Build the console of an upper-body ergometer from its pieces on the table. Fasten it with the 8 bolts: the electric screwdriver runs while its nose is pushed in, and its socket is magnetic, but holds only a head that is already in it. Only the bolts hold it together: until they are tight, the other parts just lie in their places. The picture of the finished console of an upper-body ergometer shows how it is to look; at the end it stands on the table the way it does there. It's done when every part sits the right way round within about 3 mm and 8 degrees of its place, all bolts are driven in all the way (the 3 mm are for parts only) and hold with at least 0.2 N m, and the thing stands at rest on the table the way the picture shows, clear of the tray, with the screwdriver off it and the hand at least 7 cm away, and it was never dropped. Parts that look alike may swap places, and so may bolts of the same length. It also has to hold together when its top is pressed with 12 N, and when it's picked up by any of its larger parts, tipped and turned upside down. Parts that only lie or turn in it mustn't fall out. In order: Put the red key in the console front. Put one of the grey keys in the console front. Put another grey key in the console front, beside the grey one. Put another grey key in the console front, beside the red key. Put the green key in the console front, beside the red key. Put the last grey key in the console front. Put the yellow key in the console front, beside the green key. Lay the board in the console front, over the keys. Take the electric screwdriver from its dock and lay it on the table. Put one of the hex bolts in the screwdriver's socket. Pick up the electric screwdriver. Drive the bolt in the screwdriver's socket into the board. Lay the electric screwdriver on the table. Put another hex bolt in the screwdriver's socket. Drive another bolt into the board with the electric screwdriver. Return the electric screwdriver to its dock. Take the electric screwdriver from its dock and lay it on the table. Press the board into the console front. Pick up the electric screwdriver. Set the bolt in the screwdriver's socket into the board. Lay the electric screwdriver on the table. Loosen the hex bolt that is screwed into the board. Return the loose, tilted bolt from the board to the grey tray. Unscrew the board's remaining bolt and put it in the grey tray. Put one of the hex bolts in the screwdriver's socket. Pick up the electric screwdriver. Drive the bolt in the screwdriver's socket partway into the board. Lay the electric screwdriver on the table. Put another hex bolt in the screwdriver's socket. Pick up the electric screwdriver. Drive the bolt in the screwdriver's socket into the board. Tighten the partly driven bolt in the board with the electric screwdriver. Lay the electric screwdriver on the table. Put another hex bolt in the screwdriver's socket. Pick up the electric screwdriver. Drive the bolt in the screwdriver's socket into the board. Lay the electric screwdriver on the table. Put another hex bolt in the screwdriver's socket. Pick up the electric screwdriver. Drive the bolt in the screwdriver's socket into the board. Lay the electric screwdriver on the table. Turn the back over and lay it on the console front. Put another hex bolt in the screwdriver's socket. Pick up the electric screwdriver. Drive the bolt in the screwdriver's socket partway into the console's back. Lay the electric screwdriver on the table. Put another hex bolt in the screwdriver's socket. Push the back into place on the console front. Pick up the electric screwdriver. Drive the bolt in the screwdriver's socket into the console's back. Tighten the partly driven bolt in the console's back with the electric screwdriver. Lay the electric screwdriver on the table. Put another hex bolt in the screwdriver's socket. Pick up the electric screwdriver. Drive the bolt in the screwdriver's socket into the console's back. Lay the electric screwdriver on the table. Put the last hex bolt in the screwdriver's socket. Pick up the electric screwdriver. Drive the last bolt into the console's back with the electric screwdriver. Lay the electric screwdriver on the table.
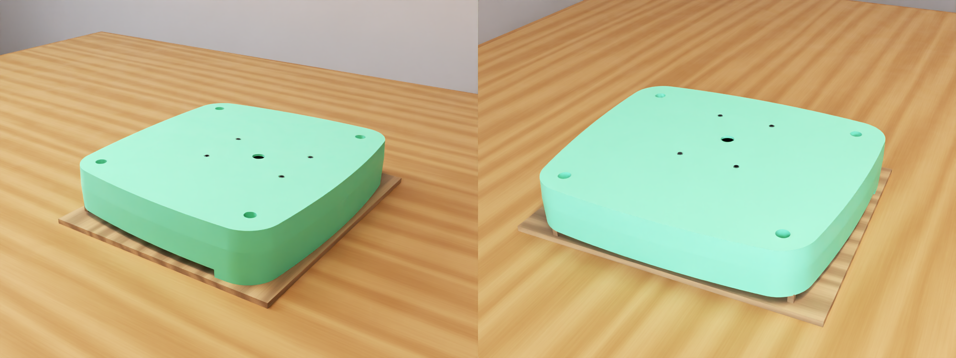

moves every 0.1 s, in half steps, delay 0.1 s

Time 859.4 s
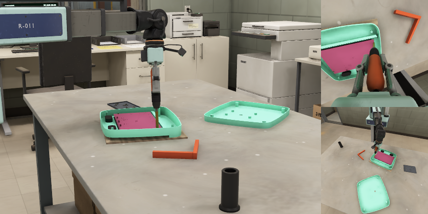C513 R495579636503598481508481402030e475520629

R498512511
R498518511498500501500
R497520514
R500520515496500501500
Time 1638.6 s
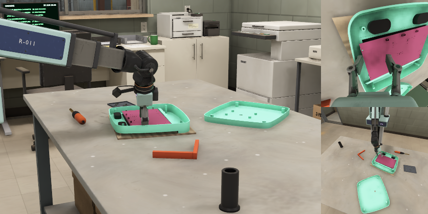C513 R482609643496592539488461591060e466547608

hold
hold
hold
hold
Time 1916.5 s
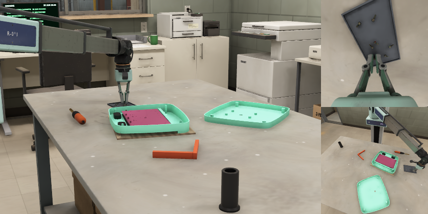C513 R458614755499600498402499478006e448551734

R498510507
R498510507
hold
R498512505
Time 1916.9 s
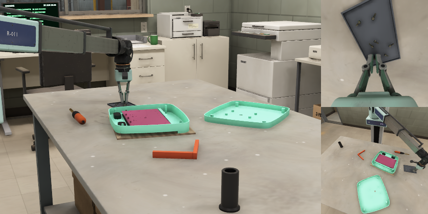C513 R458614755499600498402499478006e447551735

hold
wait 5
R499512503503500501514
R499512503503500501506
hold
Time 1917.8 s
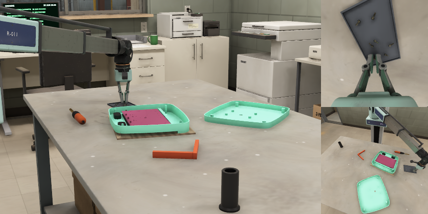C513 R458615756499600499402499478014e447551735

hold
R498502501
hold
hold
R500492500
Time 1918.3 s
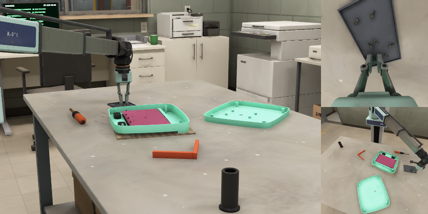C513 R458616756499600499402499478012e447552735

R501482497
R501472497
R501468497
R502474499
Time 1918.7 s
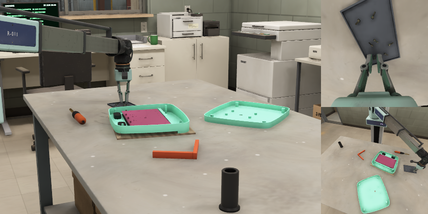C513 R458614756499600499402499478012e447550734

hold
hold
hold
hold
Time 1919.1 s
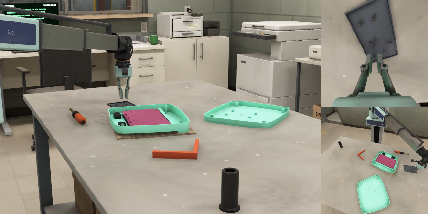C513 R458610756499600499402499478012e447547734

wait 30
R499496498
R500484496
R502474482500500500503
R506476450500500500503
R511486412498500501497
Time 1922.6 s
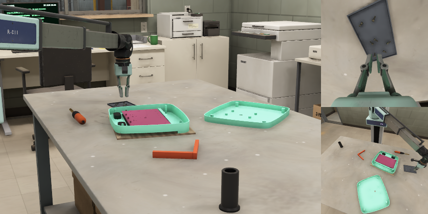C513 R458607754499600499402499478012e447545733

R511492386
R511494375500500500493
R514492372
R514492370
